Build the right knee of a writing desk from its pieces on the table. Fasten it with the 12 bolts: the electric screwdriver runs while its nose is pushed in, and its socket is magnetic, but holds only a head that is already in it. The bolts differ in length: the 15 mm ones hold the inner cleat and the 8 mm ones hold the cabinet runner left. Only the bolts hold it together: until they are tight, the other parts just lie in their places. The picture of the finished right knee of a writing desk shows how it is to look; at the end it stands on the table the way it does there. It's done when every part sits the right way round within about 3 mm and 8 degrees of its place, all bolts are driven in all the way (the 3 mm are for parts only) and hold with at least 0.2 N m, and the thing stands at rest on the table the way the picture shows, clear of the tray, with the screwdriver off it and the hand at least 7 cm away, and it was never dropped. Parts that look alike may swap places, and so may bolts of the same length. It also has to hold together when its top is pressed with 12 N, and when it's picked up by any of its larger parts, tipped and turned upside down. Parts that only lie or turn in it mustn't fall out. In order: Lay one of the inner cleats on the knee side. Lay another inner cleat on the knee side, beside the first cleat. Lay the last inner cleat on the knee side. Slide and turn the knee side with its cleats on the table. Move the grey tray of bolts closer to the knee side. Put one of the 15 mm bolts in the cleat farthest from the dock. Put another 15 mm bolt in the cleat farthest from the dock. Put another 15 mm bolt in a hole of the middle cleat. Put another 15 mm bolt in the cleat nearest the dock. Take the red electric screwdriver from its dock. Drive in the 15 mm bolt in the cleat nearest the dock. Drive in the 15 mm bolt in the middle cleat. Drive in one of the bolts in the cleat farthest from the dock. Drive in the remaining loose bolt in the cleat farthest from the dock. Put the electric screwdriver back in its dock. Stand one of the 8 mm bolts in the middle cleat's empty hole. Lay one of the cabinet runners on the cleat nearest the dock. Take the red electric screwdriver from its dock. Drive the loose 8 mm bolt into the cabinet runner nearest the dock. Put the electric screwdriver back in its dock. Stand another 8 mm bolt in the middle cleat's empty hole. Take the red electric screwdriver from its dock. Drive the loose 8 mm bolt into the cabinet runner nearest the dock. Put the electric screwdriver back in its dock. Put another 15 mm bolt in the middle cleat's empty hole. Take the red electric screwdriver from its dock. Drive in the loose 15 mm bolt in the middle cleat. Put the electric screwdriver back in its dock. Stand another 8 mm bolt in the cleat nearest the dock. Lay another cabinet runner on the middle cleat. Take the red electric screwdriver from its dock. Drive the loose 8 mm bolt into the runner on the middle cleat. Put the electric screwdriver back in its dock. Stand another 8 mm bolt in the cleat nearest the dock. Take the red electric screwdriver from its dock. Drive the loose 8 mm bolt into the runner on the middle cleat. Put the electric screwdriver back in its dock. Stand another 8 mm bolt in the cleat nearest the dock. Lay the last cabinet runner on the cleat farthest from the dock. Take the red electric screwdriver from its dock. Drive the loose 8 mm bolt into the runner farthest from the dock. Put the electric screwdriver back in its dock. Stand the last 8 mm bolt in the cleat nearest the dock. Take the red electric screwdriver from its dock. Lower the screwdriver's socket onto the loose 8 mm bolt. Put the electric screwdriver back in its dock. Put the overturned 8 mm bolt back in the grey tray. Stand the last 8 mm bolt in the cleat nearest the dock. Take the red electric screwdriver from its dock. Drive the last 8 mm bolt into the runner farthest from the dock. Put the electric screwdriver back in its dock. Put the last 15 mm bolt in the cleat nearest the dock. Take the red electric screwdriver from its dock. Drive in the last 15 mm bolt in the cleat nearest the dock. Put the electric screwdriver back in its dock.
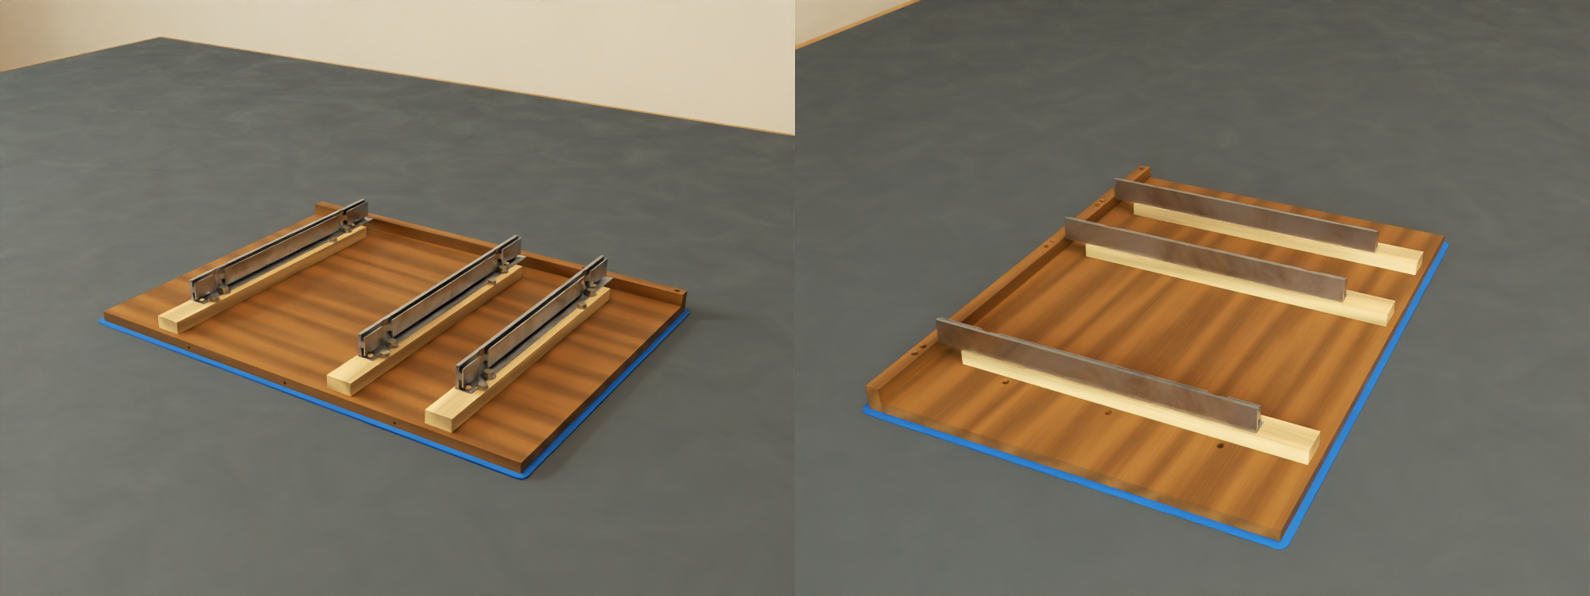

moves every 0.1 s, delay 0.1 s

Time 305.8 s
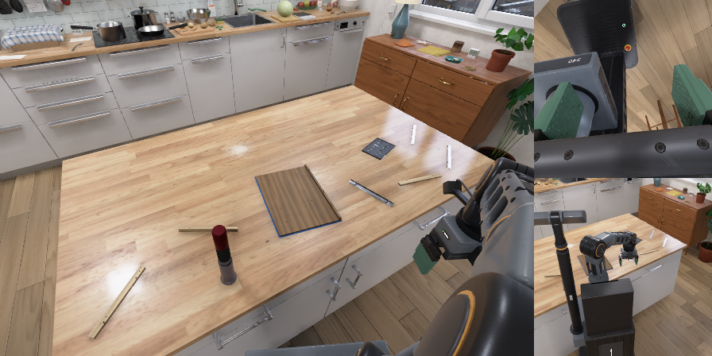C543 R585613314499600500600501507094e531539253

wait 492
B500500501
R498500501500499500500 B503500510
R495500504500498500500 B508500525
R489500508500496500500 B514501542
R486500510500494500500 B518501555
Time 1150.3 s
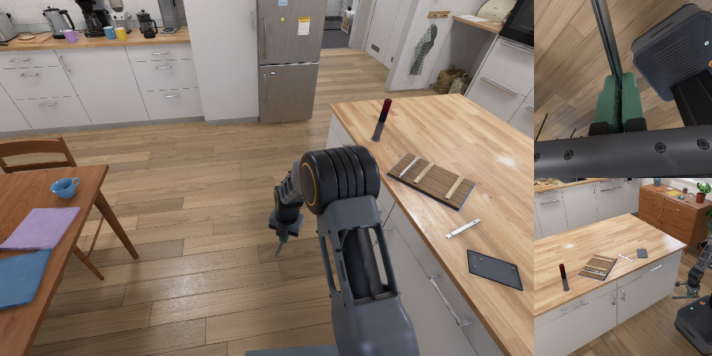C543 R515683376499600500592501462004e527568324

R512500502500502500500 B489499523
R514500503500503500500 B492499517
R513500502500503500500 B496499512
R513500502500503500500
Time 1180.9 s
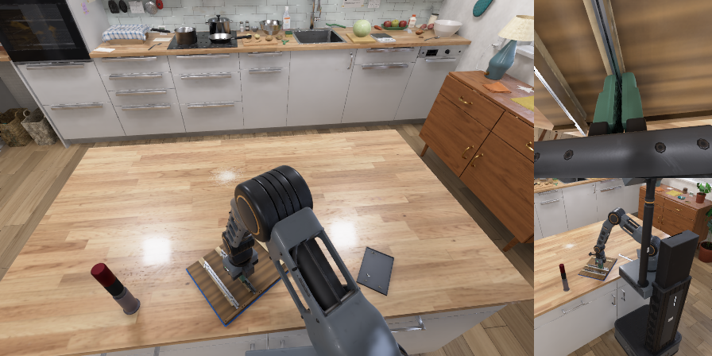C543 R480701352499600499575502566004e502577320

hold
hold
hold
hold
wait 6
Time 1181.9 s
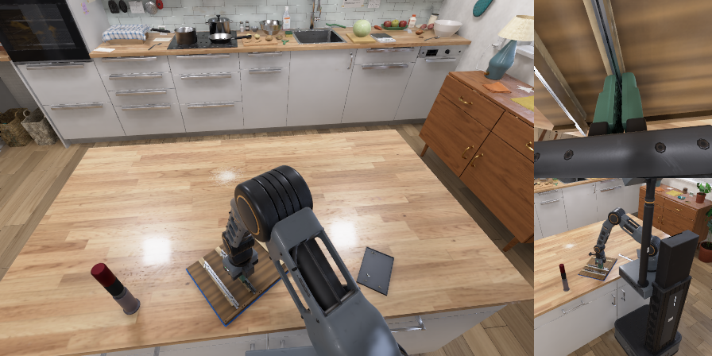C543 R480701352499600499575502566004e502577320

hold
hold
hold
hold
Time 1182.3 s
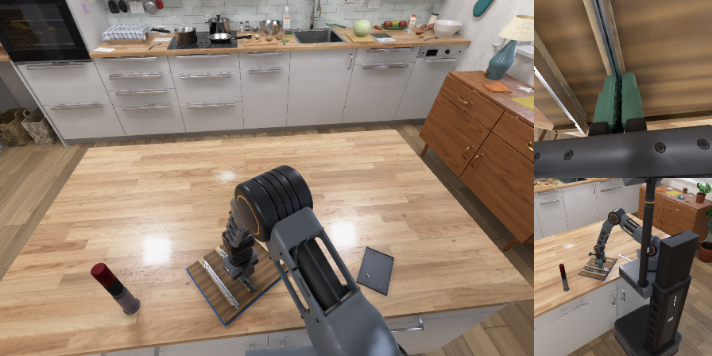C543 R480701352499600499575502566004e502577320

hold
hold
hold
hold
hold
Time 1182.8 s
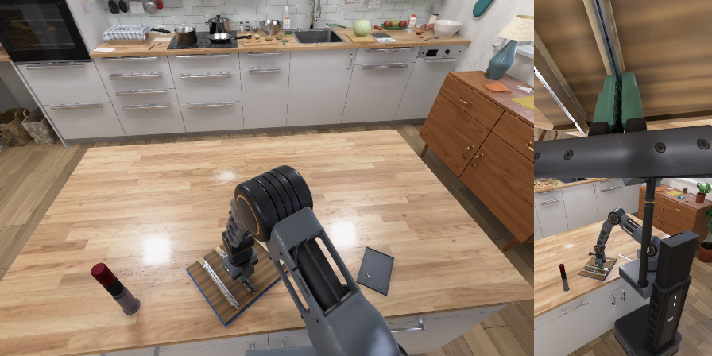C543 R480701352499600499575502566004e502577320

hold
hold
hold
hold
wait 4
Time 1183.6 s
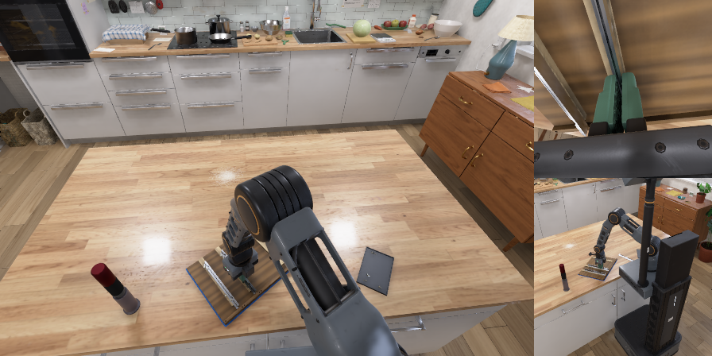C543 R480701352499600499575502566004e502577320

hold
hold
hold
hold
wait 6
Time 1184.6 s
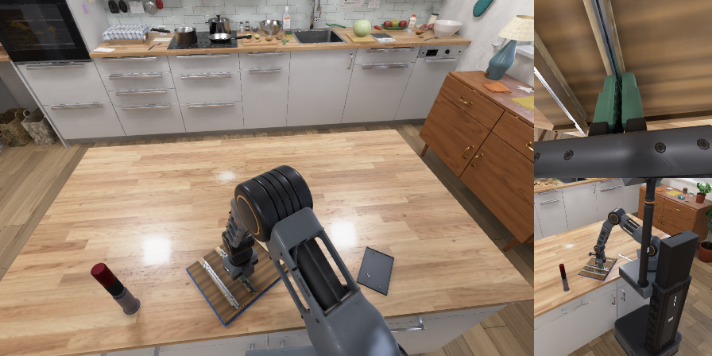C543 R480701352499600499575502566004e502577320

hold
hold
hold
hold
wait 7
